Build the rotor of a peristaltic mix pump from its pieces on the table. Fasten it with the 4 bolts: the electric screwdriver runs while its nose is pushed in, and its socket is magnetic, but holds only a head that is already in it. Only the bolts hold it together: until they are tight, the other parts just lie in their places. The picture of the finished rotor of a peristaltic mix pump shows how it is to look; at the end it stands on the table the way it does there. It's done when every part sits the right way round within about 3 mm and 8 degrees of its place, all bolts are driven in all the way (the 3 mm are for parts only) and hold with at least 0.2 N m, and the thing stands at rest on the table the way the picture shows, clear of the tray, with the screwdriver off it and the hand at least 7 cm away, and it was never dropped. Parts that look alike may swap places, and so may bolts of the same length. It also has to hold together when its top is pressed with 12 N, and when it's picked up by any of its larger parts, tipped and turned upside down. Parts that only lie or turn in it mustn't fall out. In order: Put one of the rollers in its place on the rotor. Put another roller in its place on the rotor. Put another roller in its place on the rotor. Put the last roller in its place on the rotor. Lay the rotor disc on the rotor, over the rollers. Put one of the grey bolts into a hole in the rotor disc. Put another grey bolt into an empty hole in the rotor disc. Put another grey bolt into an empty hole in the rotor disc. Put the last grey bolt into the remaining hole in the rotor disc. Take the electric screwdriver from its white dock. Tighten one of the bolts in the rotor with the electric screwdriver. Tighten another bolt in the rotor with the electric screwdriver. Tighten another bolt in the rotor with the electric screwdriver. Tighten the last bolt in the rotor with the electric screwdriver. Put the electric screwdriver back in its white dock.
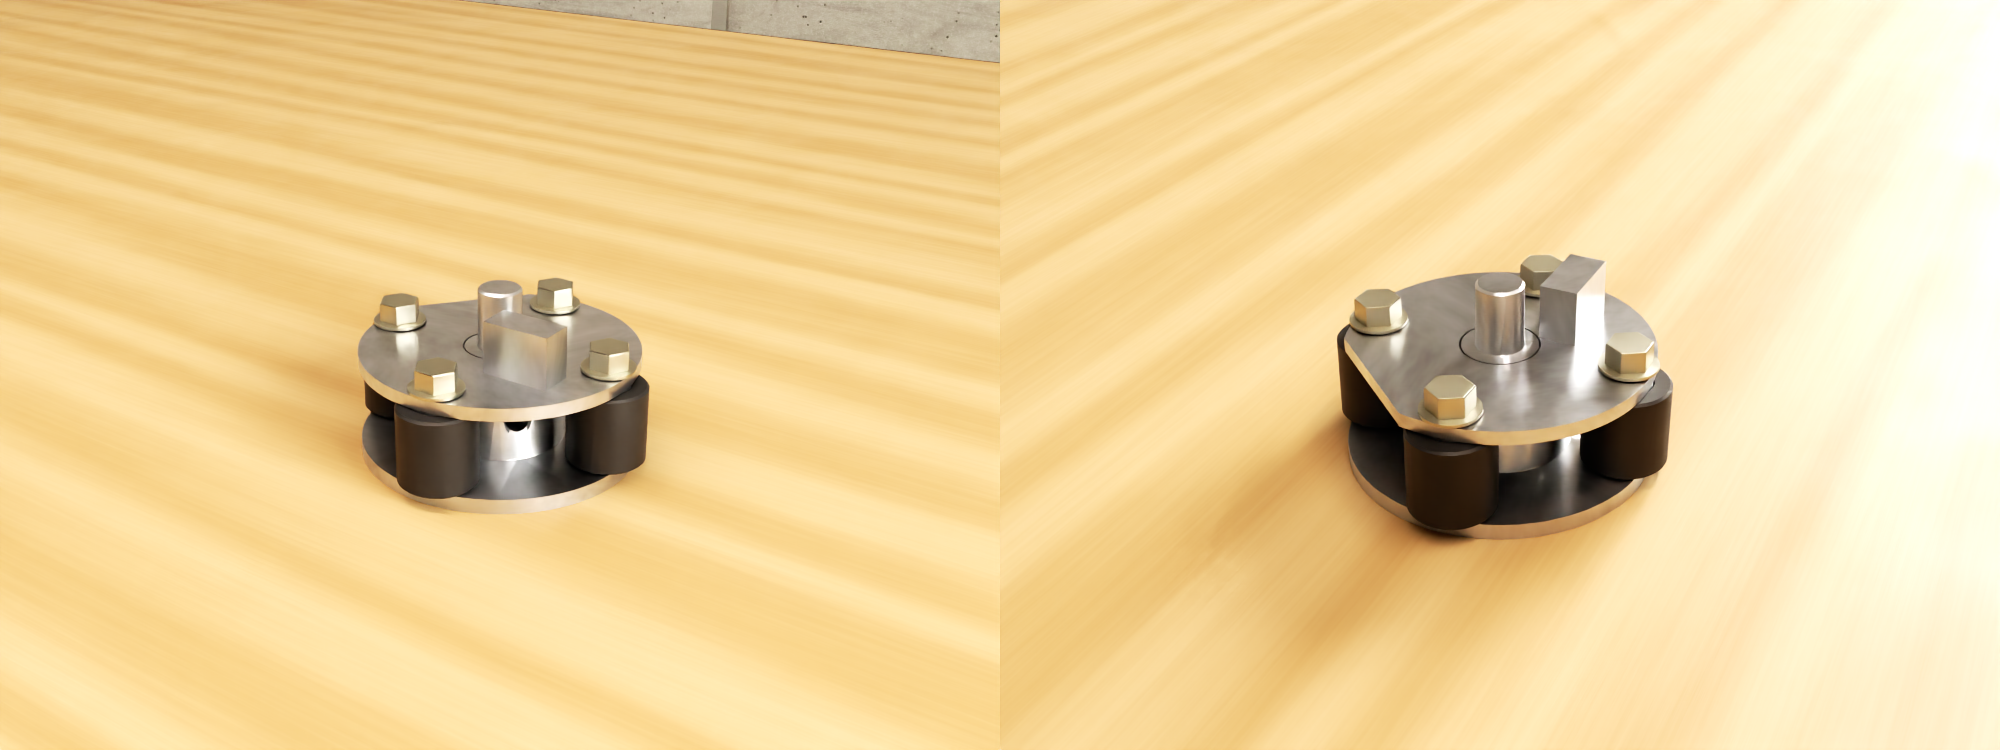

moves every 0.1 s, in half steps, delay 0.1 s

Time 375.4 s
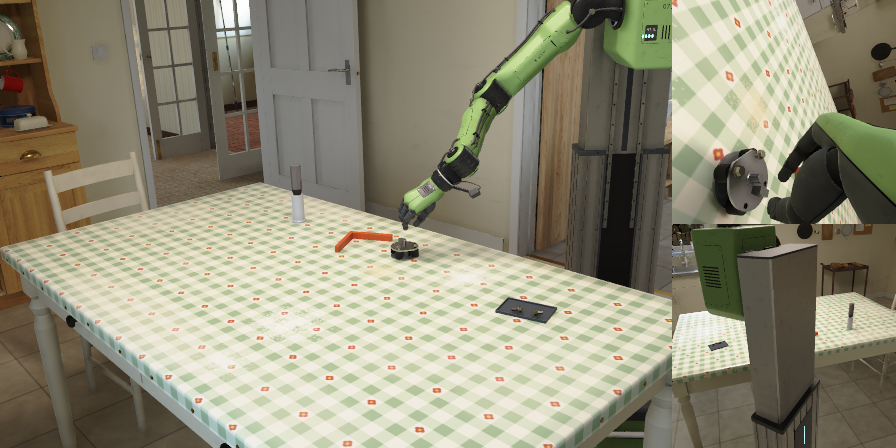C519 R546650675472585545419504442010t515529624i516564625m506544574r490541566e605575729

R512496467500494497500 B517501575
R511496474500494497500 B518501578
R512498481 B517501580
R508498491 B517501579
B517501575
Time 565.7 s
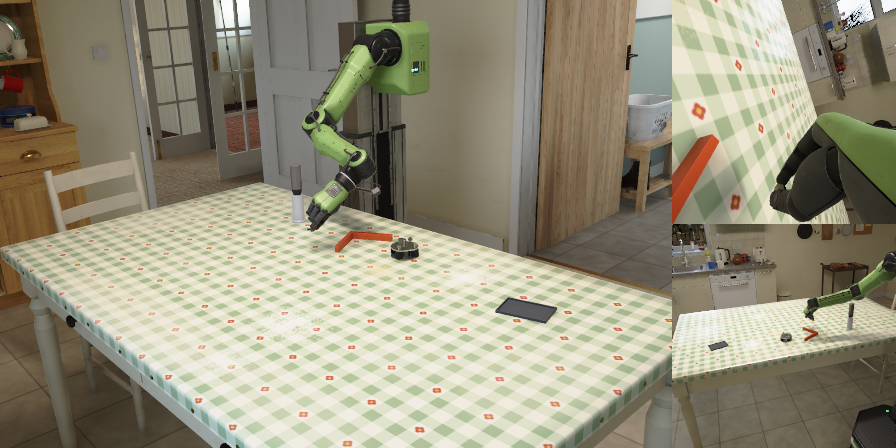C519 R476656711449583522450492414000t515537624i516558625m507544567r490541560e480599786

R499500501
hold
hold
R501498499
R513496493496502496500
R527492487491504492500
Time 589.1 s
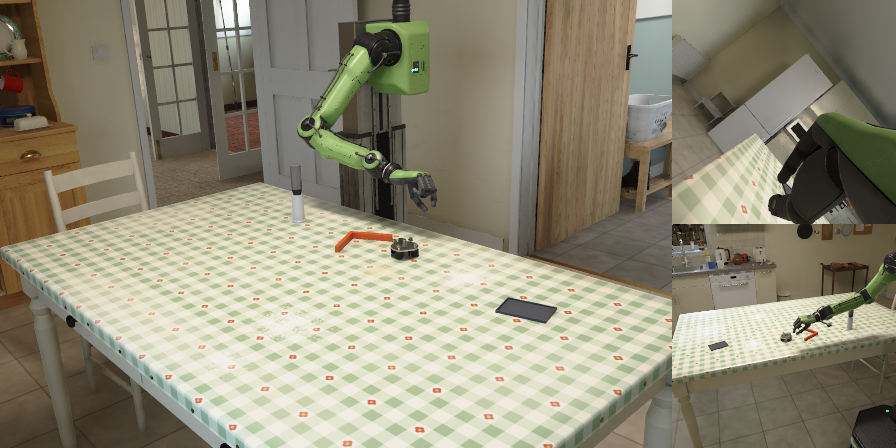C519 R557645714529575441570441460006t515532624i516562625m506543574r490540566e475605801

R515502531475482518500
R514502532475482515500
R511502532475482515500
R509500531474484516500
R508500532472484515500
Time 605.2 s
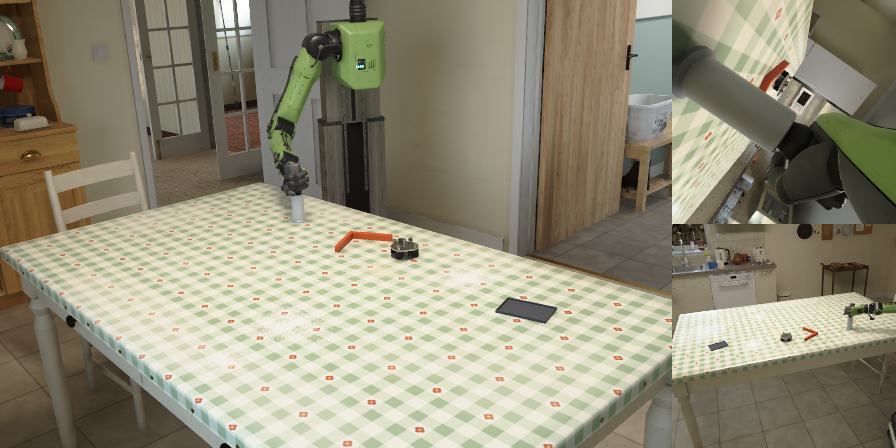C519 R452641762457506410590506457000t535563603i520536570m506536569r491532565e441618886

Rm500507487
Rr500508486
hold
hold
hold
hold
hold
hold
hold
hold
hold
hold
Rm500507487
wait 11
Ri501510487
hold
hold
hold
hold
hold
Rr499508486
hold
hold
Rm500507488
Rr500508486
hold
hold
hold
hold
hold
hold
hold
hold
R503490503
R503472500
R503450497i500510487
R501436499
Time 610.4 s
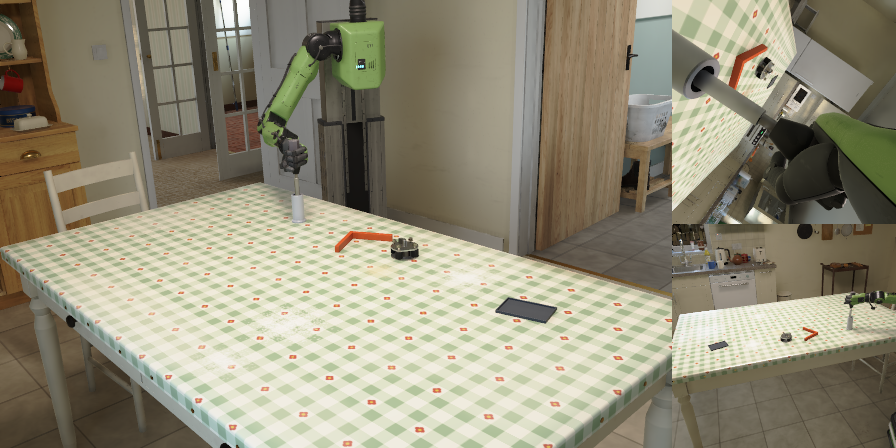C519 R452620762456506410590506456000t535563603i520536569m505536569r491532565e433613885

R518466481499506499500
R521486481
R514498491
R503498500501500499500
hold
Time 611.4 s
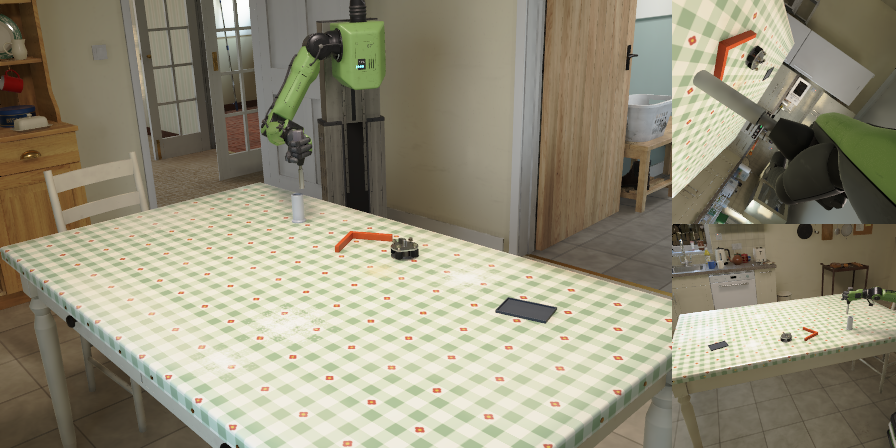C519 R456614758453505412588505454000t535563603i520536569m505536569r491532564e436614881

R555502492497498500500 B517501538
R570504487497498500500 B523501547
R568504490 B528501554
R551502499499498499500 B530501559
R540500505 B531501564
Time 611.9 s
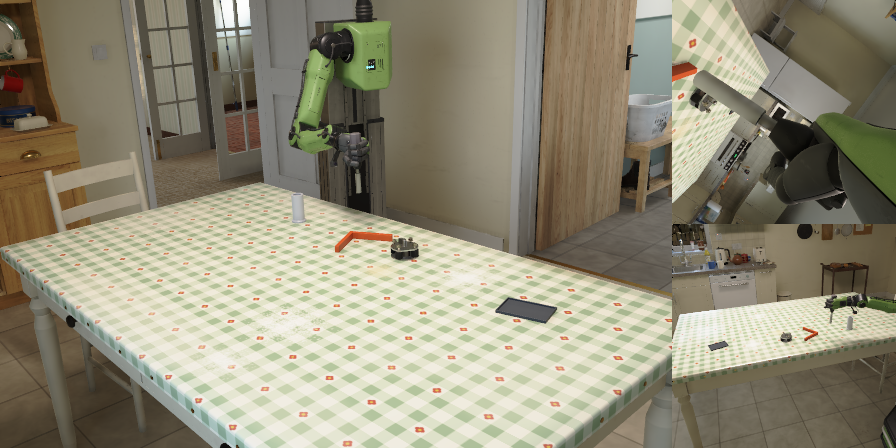C519 R509614738472503404596503473000t535563603i520536569m505536569r491532564e463620858

R530500506 B530501563
R513500507 B527501558
R490498504 B523500550
R465496502 B518500538
R445496497503500500500 B511500525
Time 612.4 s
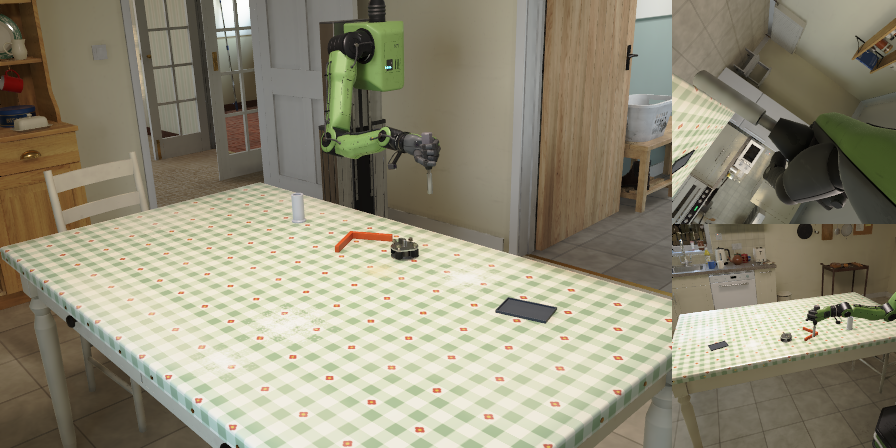C519 R561614728495502400600503495000t535563603i520536569m505536569r491532564e493621835

R432498493504502501500 B505500511
R425494489504502501500 B508500496
R420494485506502503500 B520499480
R423496476510504504500 B535498463
R426502471511506505500 B547497449
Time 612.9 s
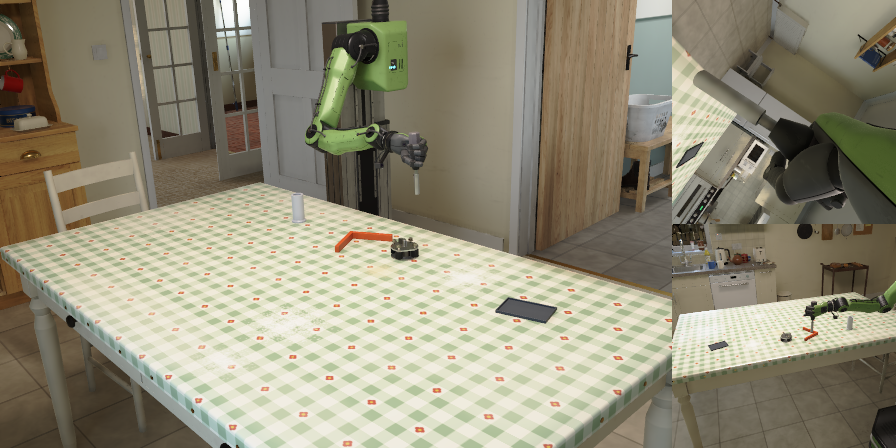C519 R541613717490507401599505490000t535563603i520536569m505536569r491532564e476612822

R433500478511506505500 B555496441
R443498490510506504500 B559496436
R463496498507504501500 B559496437
B554496442
R507498501500500500500m500508489 B545497451
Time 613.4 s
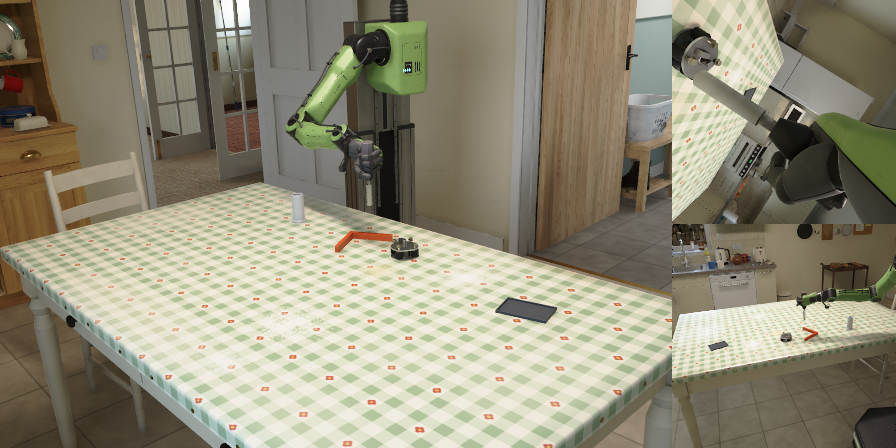C519 R503613692464512407593509465000t535563603i520536569m505536569r491532564e465603810

R527498504497498500500 B534498465
R547498506493494499500 B520498481
R565500504491494497500
R568498504493494499500r500508487
R551498504494496500500
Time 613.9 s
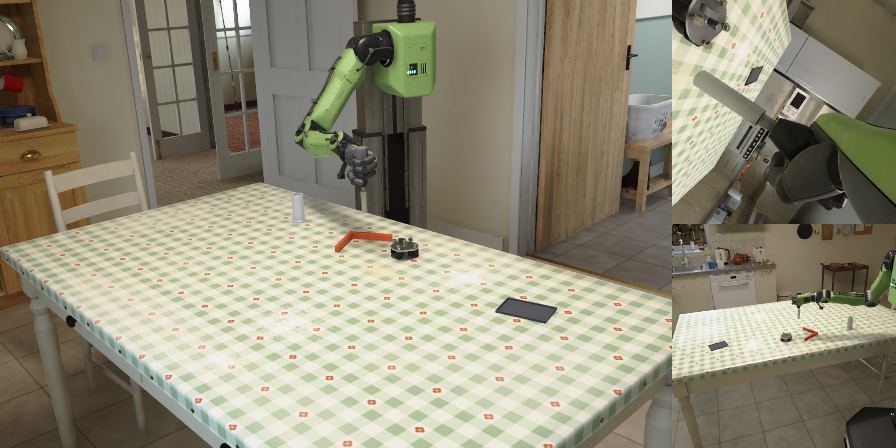C519 R505614686461508408592506461000t535563603i520536569m505536569r491532564e472610807

R527500504
R507502501
hold
hold
hold
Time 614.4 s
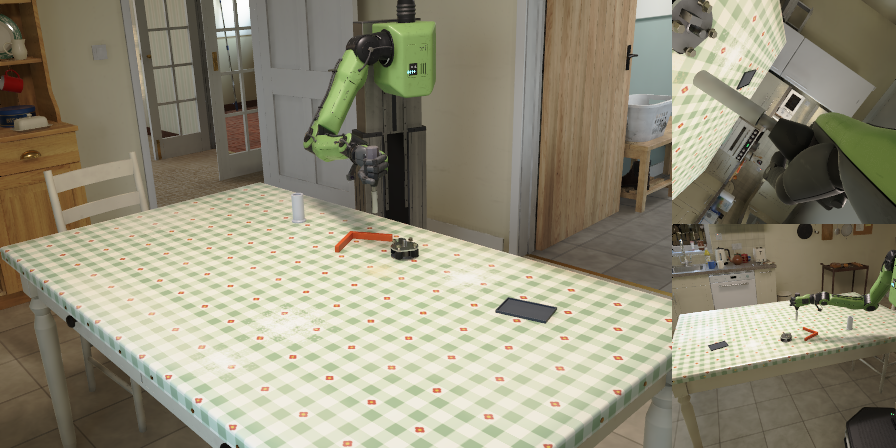C519 R511614686462505408592505462000t535563603i520536569m505536569r491532564e479614806

hold
Ri500510488
R500498500 B500500500
hold
hold
Ri501510488
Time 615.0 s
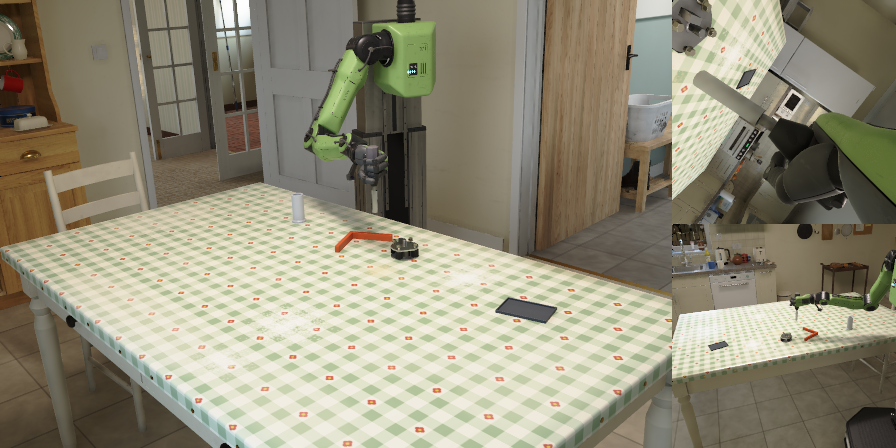C519 R511614686462505408592505462000t535563603i519536569m505536569r491532564e480614806

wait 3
R507504504
R517514505
R533524506
R547534506503498500500
R555540506
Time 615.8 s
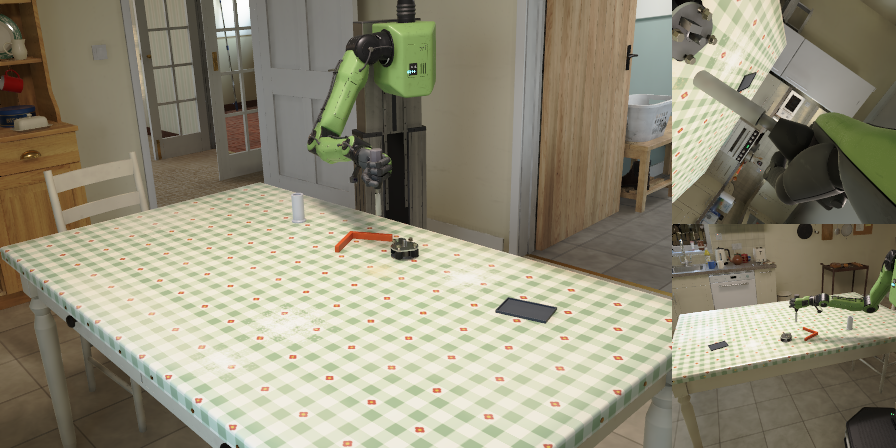C519 R516617686462506407593505463000t535563603i520536569m505536569r491532564e487618807

R557542507503498500500
R551534507
R537522508503498500500
R521514507
hold
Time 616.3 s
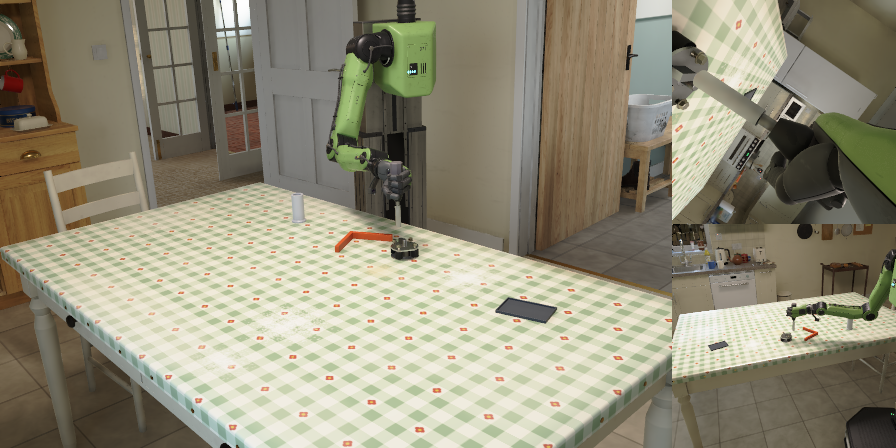C519 R528626687464507407593506464000t535563603i520536569m505536569r491532564e499623808

Rr499508488
hold
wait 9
R502498504500500500500
hold
hold
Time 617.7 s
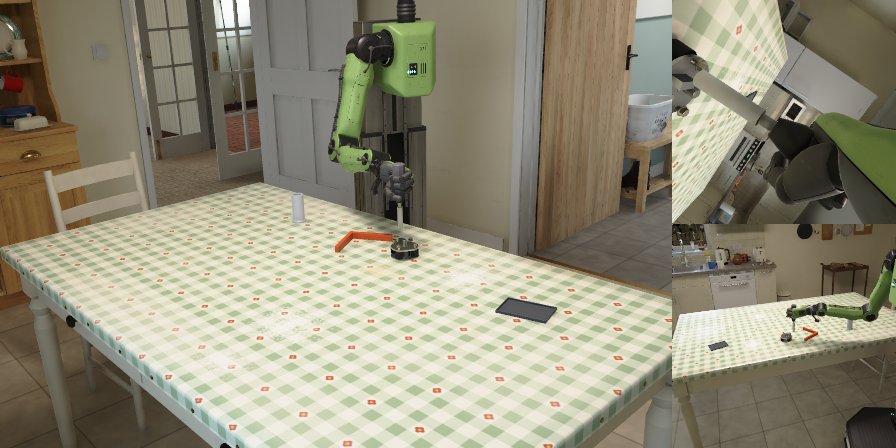C519 R529627687464507407593506464000t535563603i520536569m505536569r491532564e499623808

R501500501
Rm501507488
hold
hold
Rr500508488
hold
hold
Rm500508488
hold
hold
hold
hold
hold
Rm499508489
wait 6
Rm500507488
hold
hold
hold
Ri501511489m501508489
Rr499508487
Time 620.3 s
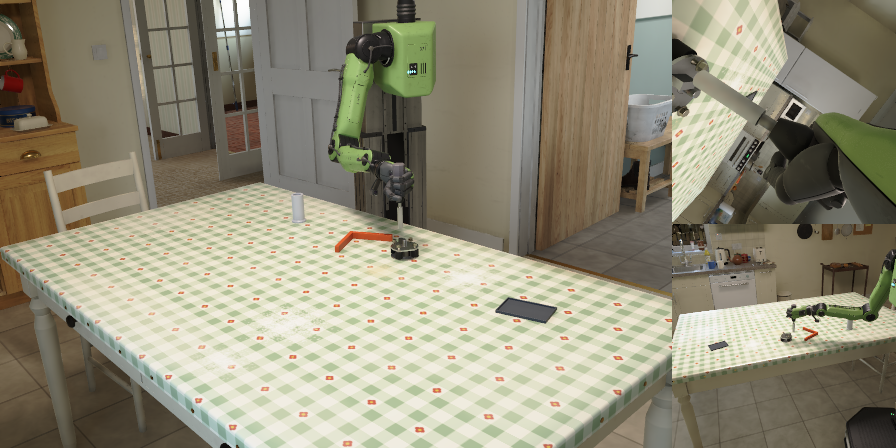C519 R529627687464507407593506464000t535563603i520536569m505536569r491532564e499623808

hold
hold
R503498500
R508502488
R514506474501502499500m500507488
R520508464503502500500i501510488
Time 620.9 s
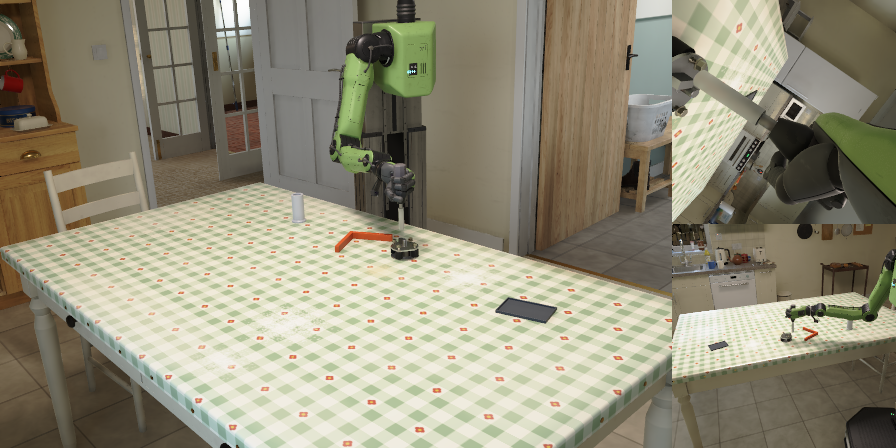C519 R530627685464507407593506464000t535563603i520536570m506536569r491532564e500623807

R526510461503502500500
R529512461503502500500
R529510464r500508487
R523506473
R518504481504500498500
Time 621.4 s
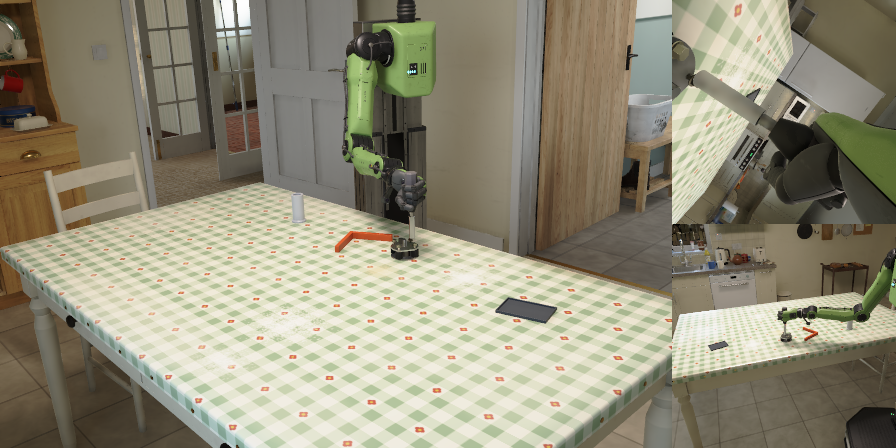C519 R536630674462507408592507462000t535563603i520536569m506536569r491532564e511621798

R510502493m499508488
hold
hold
hold
hold
hold
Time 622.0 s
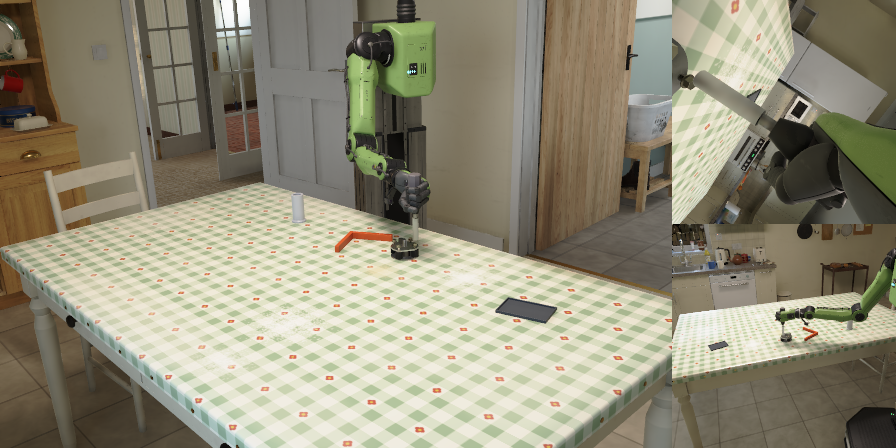C519 R537631672461509408592507462000t535563603i520536569m505536569r491532564e513619795

hold
R501498501m500507489
hold
R501498501500500500500
hold
hold
Rm501508489
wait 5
Rm500507488
Ri501510487
hold
hold
hold
Rm499508489
Rr499508487
hold
hold
Ri501510488
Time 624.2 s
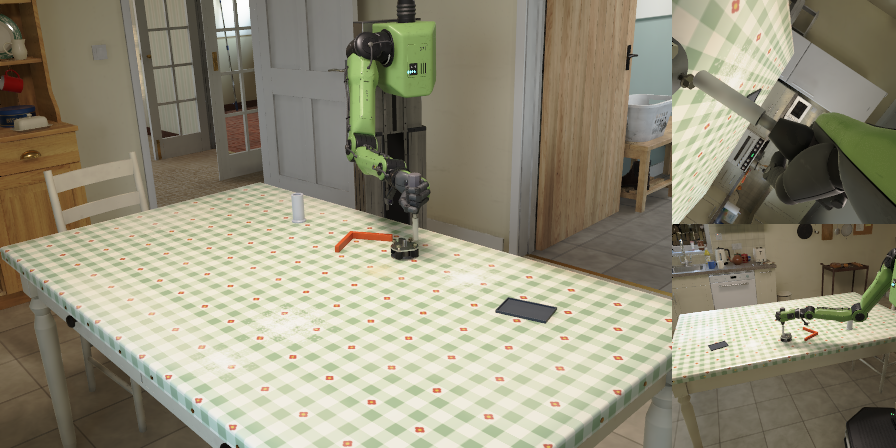C519 R537631672462508408592507462000t535563603i520536569m506536569r491532564e513619795

hold
hold
Rm500508489
hold
hold
hold
Rm501508489
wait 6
Rm500508489r500508488
hold
hold
hold
Rm499507488
hold
Ri500510488
hold
hold
hold
Rm500508489
Ri501510488
hold
hold
hold
hold
R501500499
R497502492m501508489
R495504487501502499500
R495506487
R497506492
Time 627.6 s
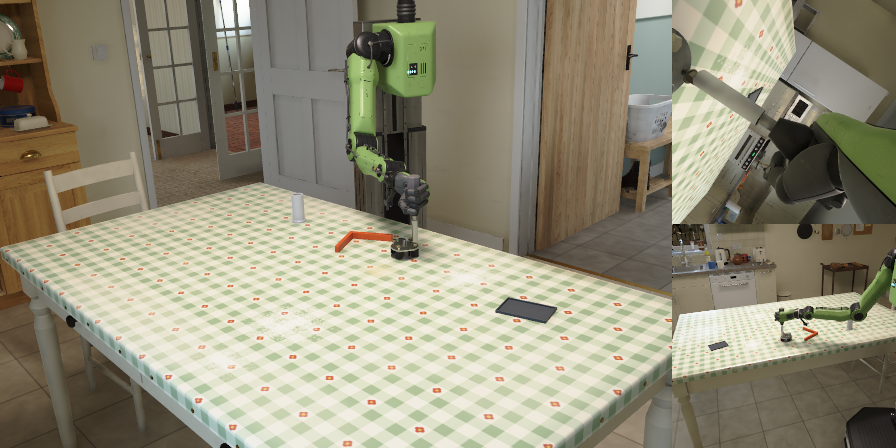C519 R536632670461508408592507461000t535563603i520536569m506536569r491532564e514618793

R497506497r499508487
R499506499
R499510499
R499514499m500508489
R499518499
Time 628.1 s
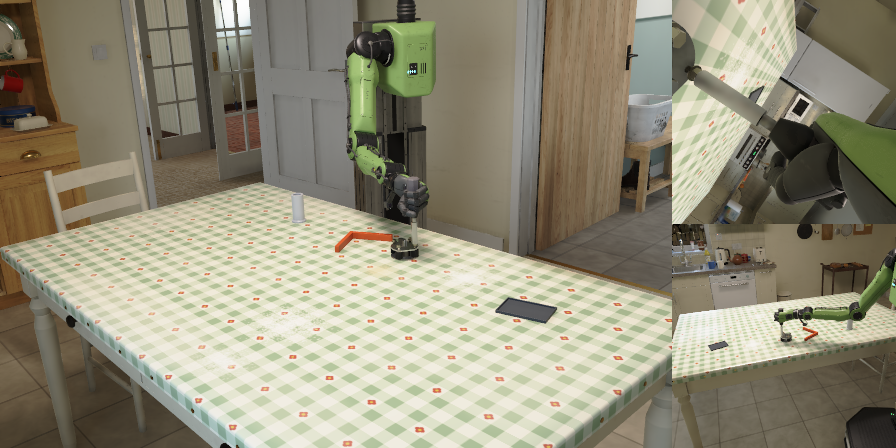C519 R536633669460509409592506461000t535563603i520536569m506536569r491532564e514618792

R499518499
R499516499
hold
hold
Rm500508489
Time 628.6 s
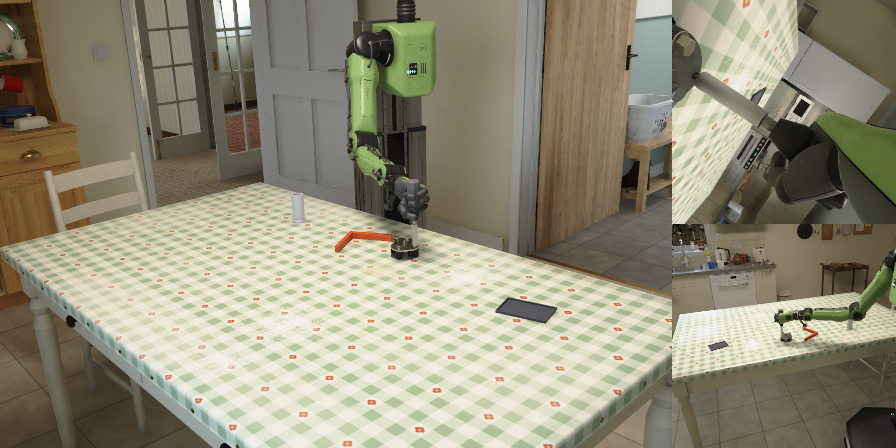C519 R536635669460509409592507461000t535563603i520536569m506536569r490532564e515618792

hold
hold
hold
hold
Rr500508488
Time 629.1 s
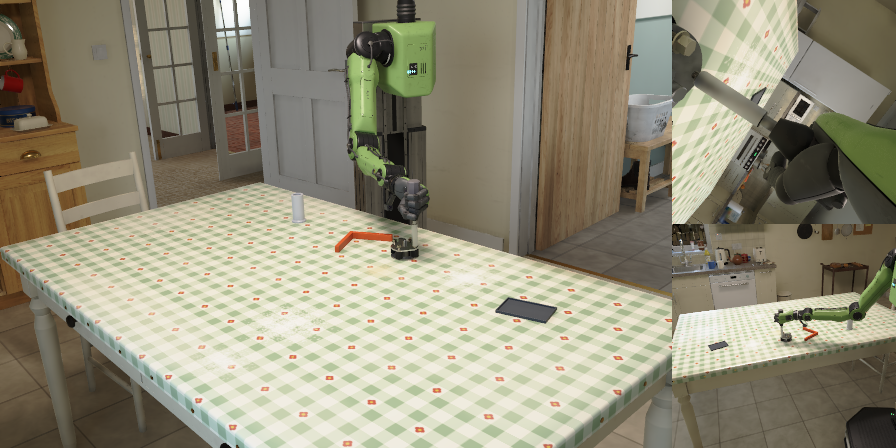C519 R536635669461509409592507461000t535563603i520536569m505536569r490532564e515618792

hold
hold
hold
Ri502510488
hold
hold
hold
hold
Ri501510488
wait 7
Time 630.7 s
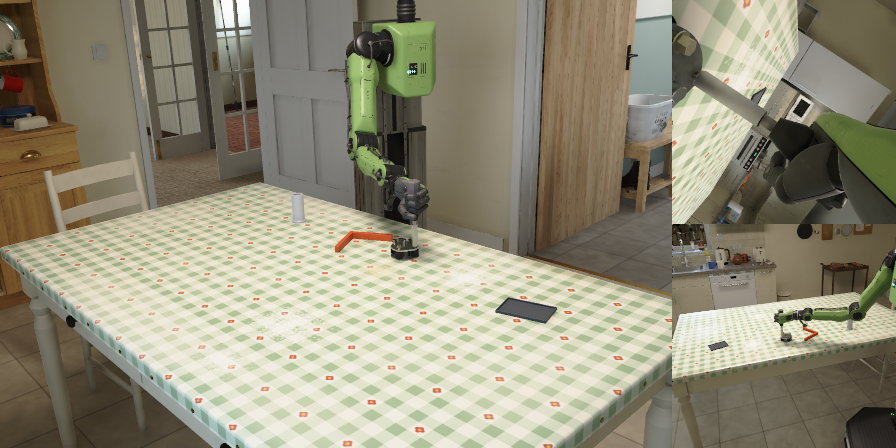C519 R536635669460509409592507461000t535563603i520536569m505536569r491532564e515618792

hold
hold
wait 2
Ri500511489
hold
hold
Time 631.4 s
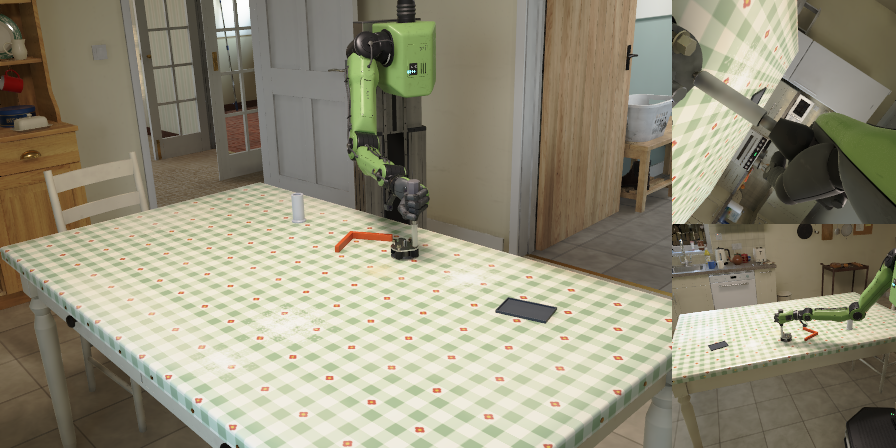C519 R536635669460509409592507461000t535563603i520536569m505536569r491532564e515618792

Rm500507488
Ri501510488
hold
hold
hold
hold
hold
Ri502510488
hold
hold
Rm500508489
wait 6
Ri501510488
hold
hold
hold
hold
hold
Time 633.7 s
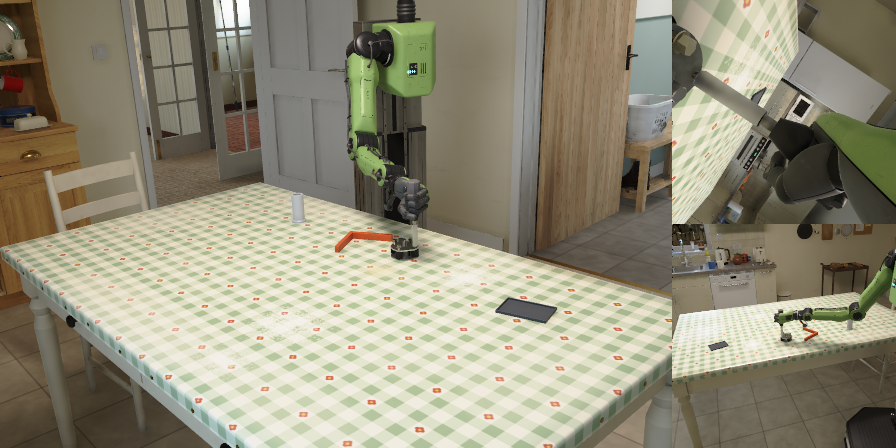C519 R536635669460509409592507461000t535563603i520536569m505536569r491532564e515618792

Rr500508487
R497502500
R499496501
R492496506
R482496513
R475496520
R474496525
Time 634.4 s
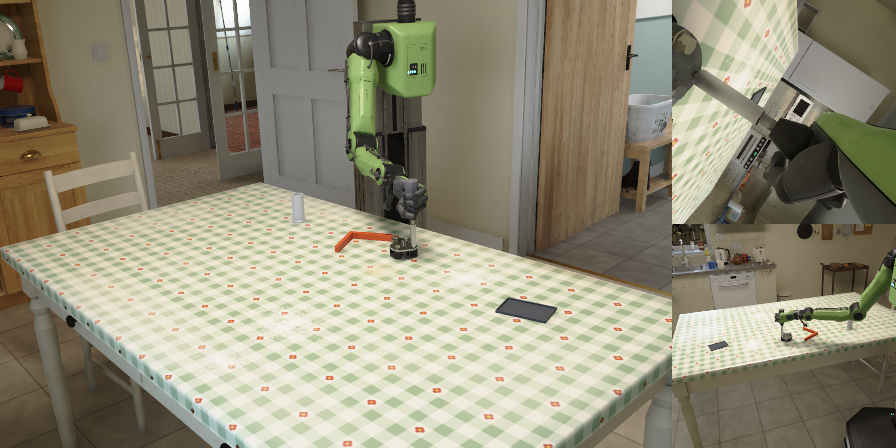C519 R534634670460509409592507461000t535563603i520536569m505536569r491532564e512619793

R474498525
R475498523501500501500
R475498523i500510488
R475498523
R475498523
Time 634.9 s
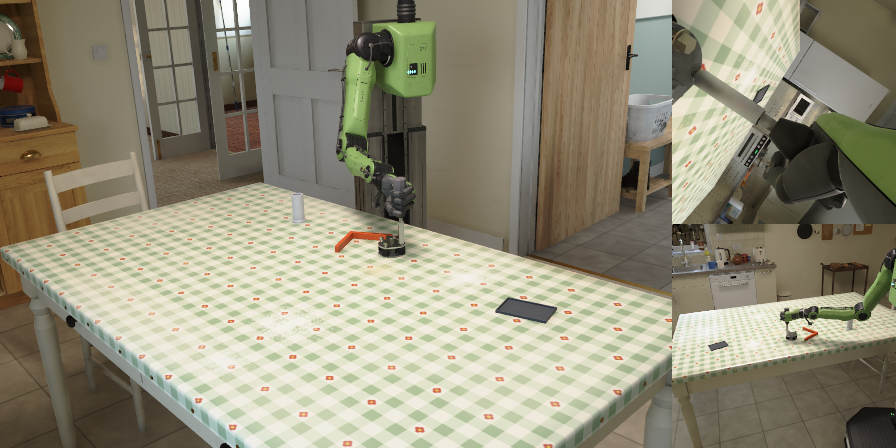C519 R527634676460508409592507461000t535563603i520536569m505536569r491532564e505620799

R475498523
R477498525
R477498525501498499500
R474500525
R474500525501498501500r499508488
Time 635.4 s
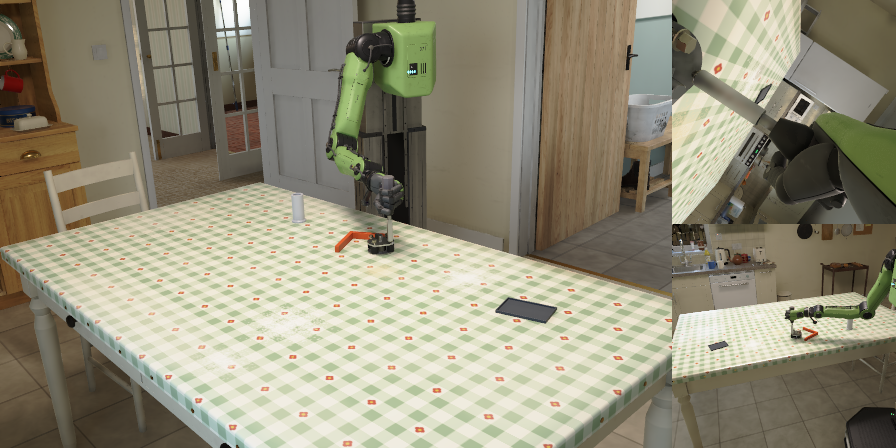C519 R519634682461509408592507461000t535563603i519536569m505536569r491532564e495620805

R474500525501498501500i501510489
R474498525
R475498523503496500500
R476498522
R485498516
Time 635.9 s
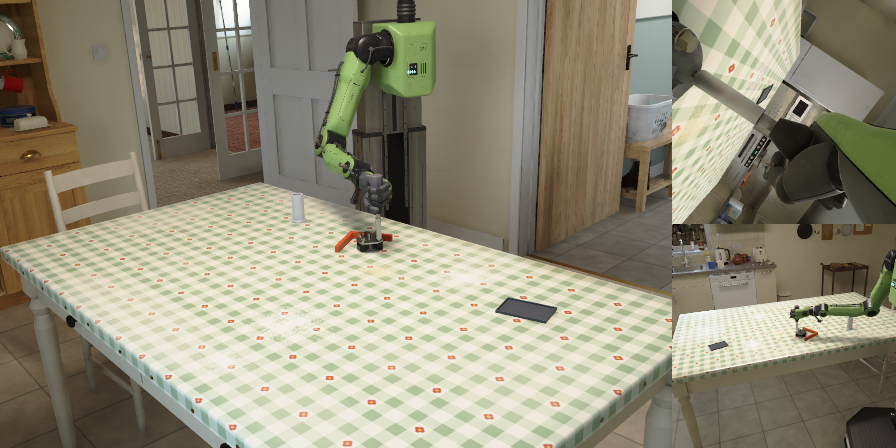C519 R512634687463508408593507463000t535563603i520536569m505536569r491532564e487619809

hold
R500498506
hold
hold
Ri502510488
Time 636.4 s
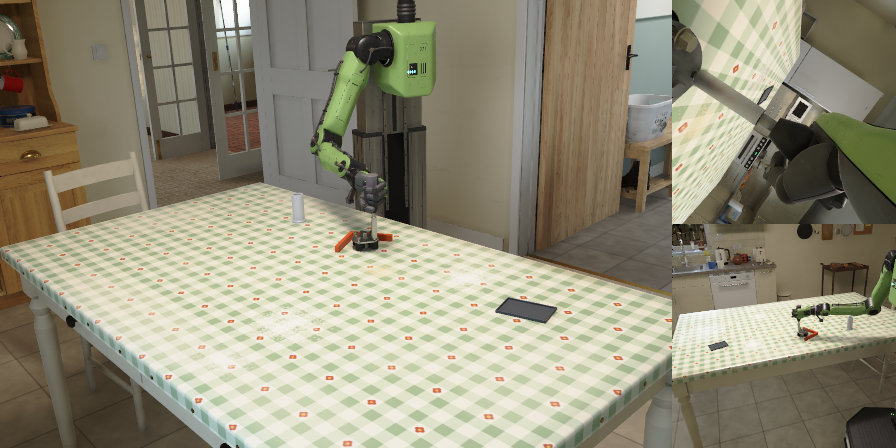C519 R510634688463509407593507464000t535563603i520536569m505536569r491532564e484618810

hold
hold
hold
Ri501510488
Rm501508489
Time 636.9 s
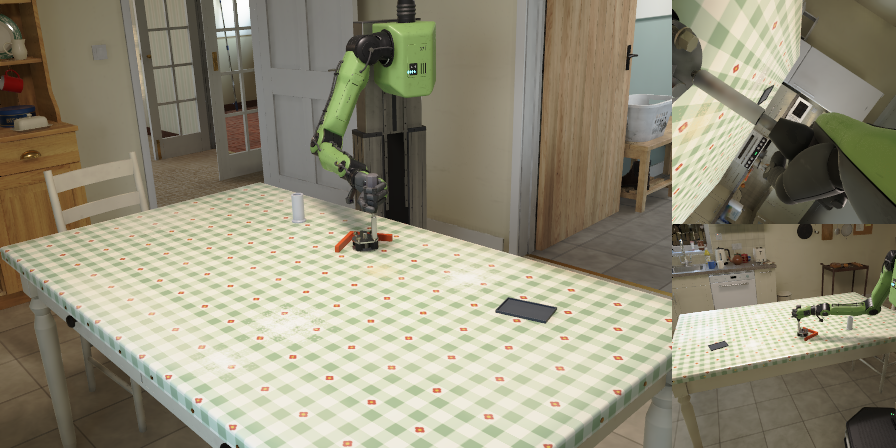C519 R510634688463509407593507464000t535563603i520536569m505536569r491532564e484618810

hold
Rr500508488
hold
Rm500508489
hold
hold
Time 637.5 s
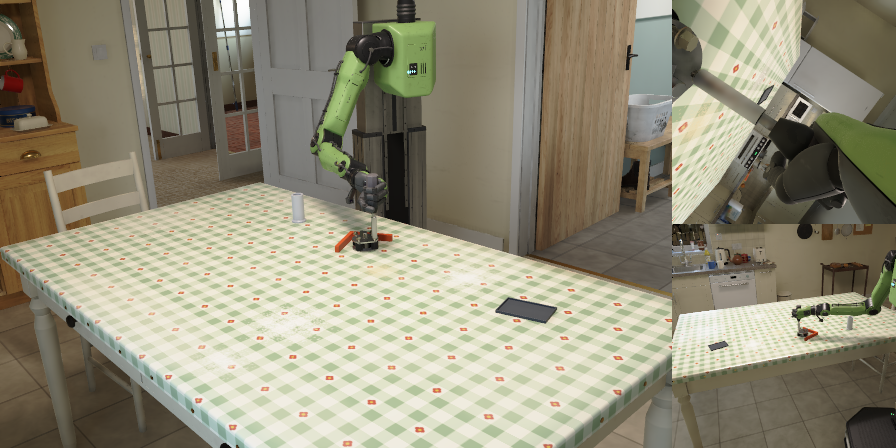C519 R510634688463509407593507464000t535563603i520536569m506536569r491532564e484618810

hold
hold
Rm499508489
hold
Ri500510488
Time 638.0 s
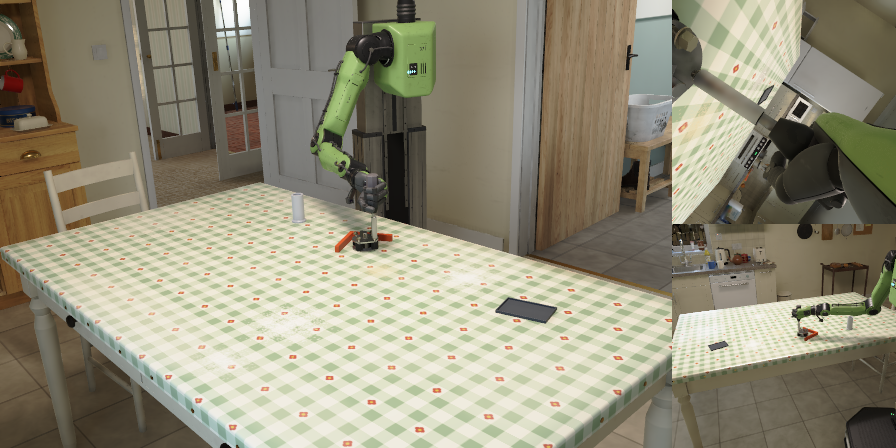C519 R510634688463509407593507464000t535563603i520536569m505536569r491532564e484618810

hold
hold
Ri501510488
hold
hold
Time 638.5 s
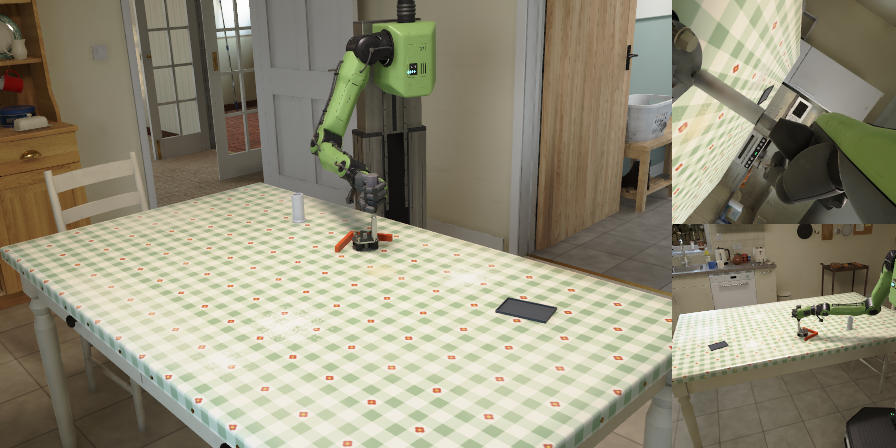C519 R510634688463509407593507464000t535563603i520536569m505536569r491532564e484618810

Rr499508488
Rm500508489
hold
hold
hold
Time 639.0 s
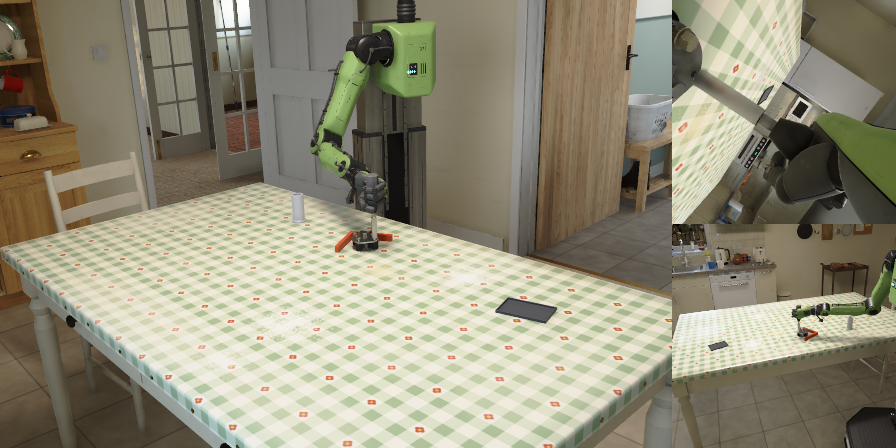C519 R510634688463509407593507464000t535563603i520536569m505536569r491532564e484618810

hold
Rm501508489
hold
hold
hold
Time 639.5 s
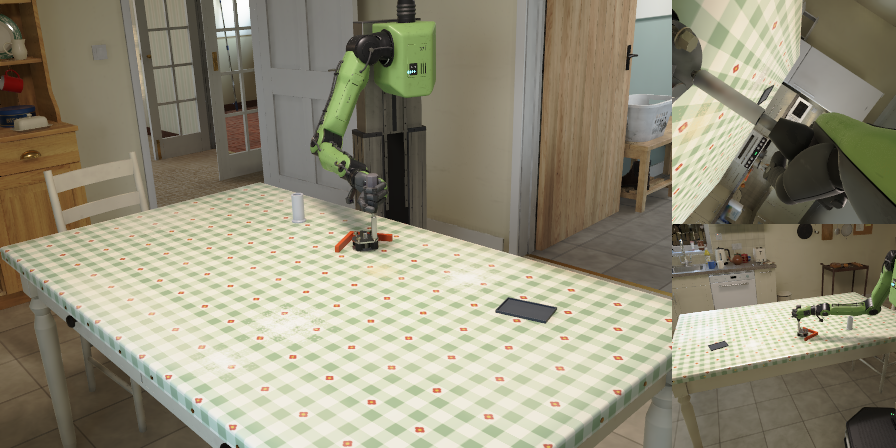C519 R510634688463509407593507464000t535563603i520536569m506536569r491532564e484618810

hold
hold
hold
Rm500508489
Ri502510488
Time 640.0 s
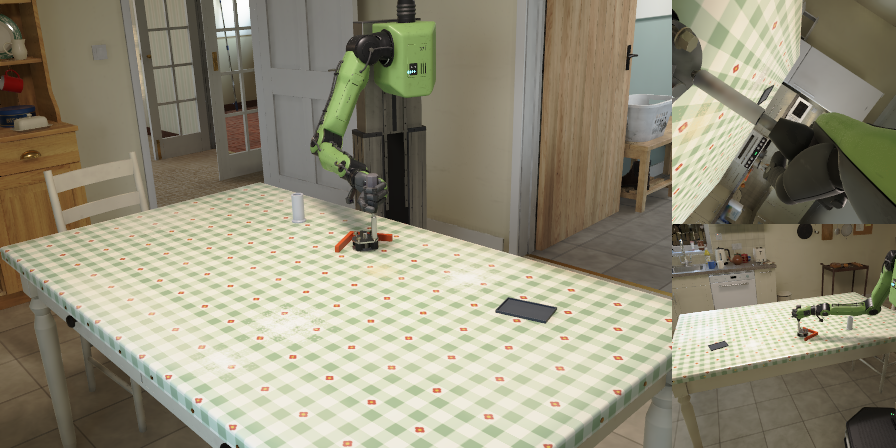C519 R510634688463509407593507464000t535563603i520536569m506536569r491532564e484618810

hold
hold
R502498507501498499500i501510488
R505498515m499508489
R511496527501496499500
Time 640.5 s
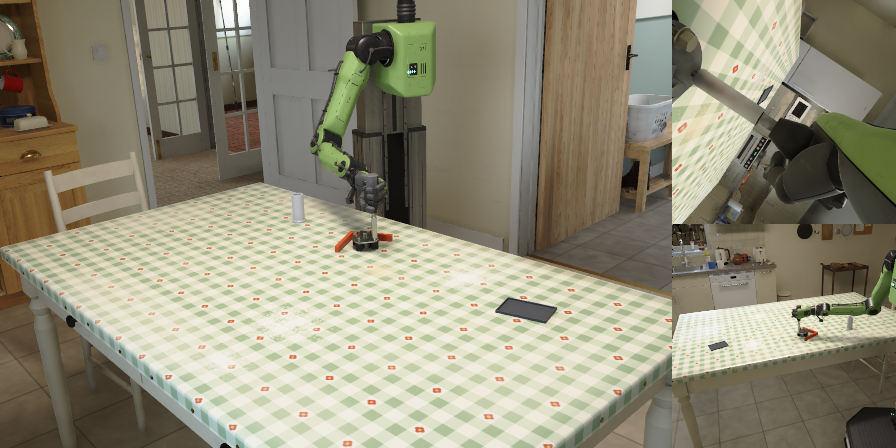C519 R511634688464508407593507464000t535563603i520536569m506536569r491532564e484618810

R514498532501494501500
R514498532501494501500
R514500532503494500500
R515498534501494499500
R514498535501494499500
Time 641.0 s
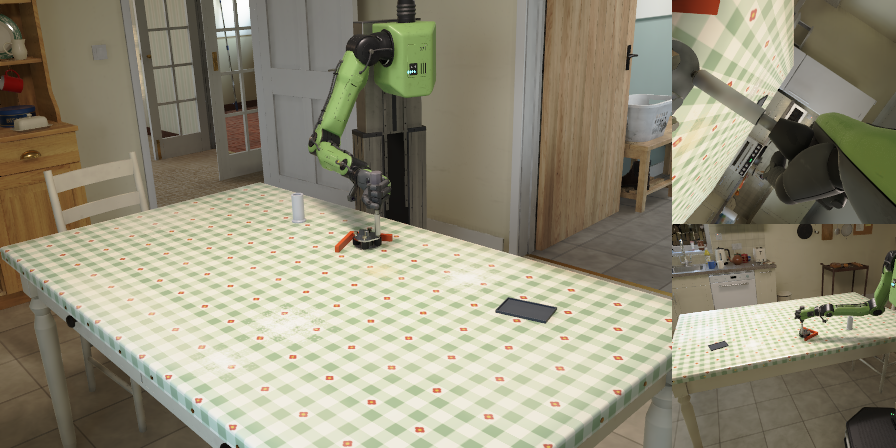C519 R514634695468508406595507468000t535563603i520536569m505536569r491532564e483619816

R514498532501494499500
R512498531503496500500m500508490
R511496527503496500500i501510488
R506498520
hold
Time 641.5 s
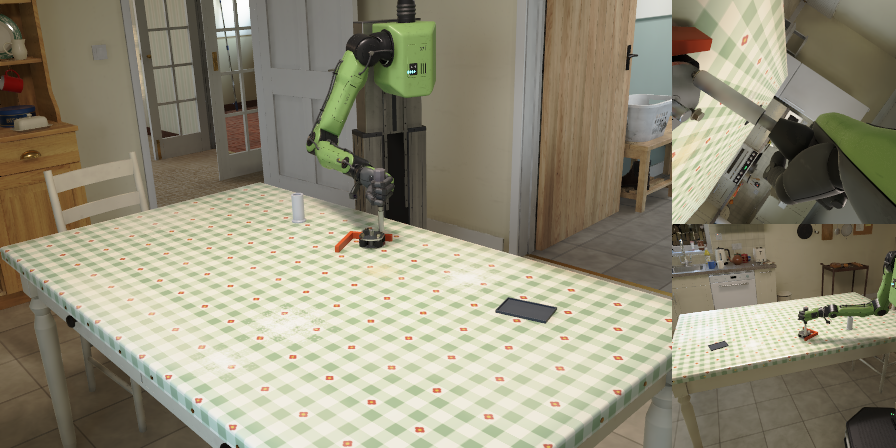C519 R518634702472508404596508472000t535563603i520536569m505536569r491532564e481619821

Rm501508489r500509488
hold
hold
hold
hold
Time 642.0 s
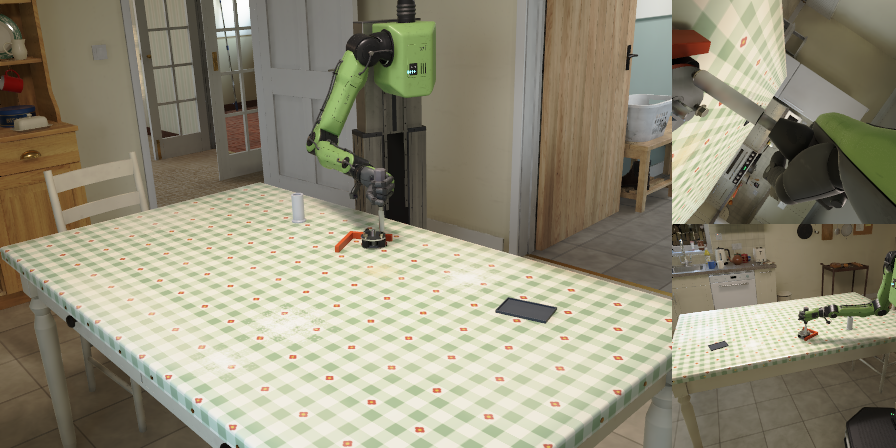C519 R518634702472508404596507472000t535563603i520536569m506536569r491532564e481619822

hold
hold
hold
Rm500507489
hold
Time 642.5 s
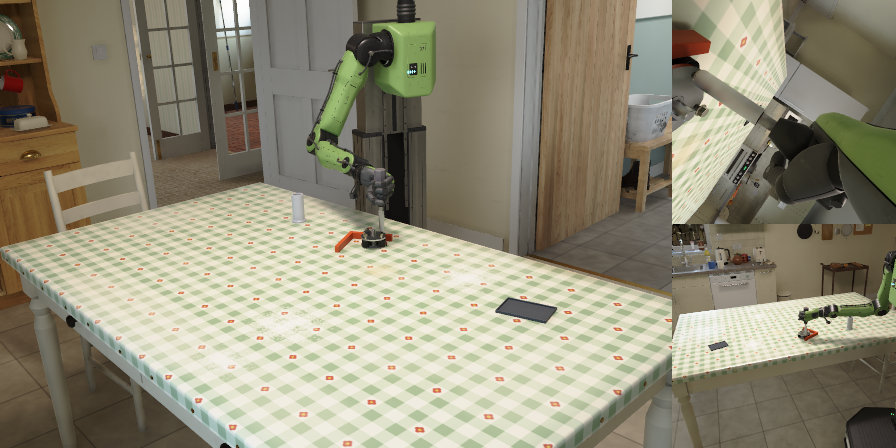C519 R518634702472508404596507472000t535563603i520536569m506536569r491532564e481619822

hold
Rm499508489
hold
hold
Rr499508488
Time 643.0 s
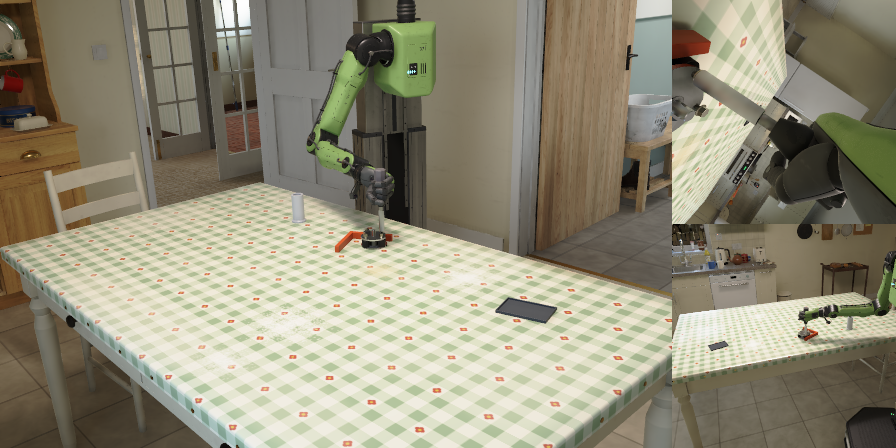C519 R518634702472508404596507472000t535563603i520536569m505536569r491532564e481619822

hold
hold
hold
Ri500510488
Rm500507488
